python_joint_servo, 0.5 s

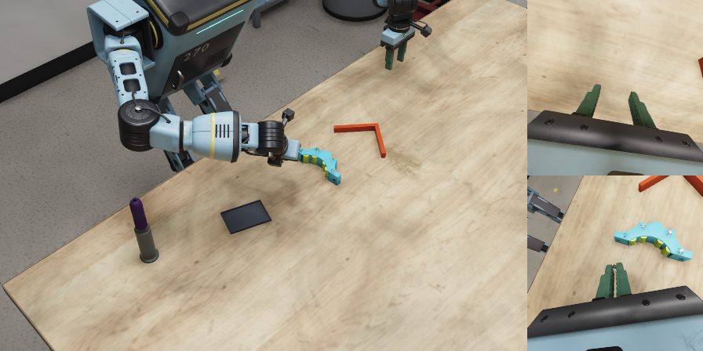R joints 116 34 -94 84 122 -73 101, 517 -95 83, -31 50 -81, 85 53 0, 6. L joints 98 73 -65 105 84 -95 -148, 473 434 102, 0 0 -100, 4 -100 0, 50. Torso joints 352. Base. Camera 1423 -960 1251, -54 47 -70, 68 73 -4
right.servo_j([2.016, 0.596, -1.641, 1.473, 2.121, -1.274, 1.759])
right.gripper.move(0.006)
left.servo_j([1.709, 1.275, -1.127, 1.829, 1.474, -1.657, -2.577])
left.gripper.move(0.050)
torso.move(0.352)
base.move(0.000, 0.000, 0.000)

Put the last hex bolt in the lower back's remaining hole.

right.servo_j([1.889, 0.489, -1.566, 1.347, 2.270, -1.212, 1.682])
right.gripper.move(0.000)
left.servo_j([1.710, 1.275, -1.126, 1.829, 1.475, -1.658, -2.577])
